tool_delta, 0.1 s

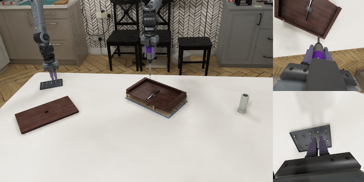R -596 771 1403, 0 100 0, 96 0 27, 12. L 52 584 1290, 0 100 0, -90 -1 44, 35. Base. Camera 812, -3 54 84, 100 5 0

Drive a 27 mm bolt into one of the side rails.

R501502510500500500501 L499497502500500500490
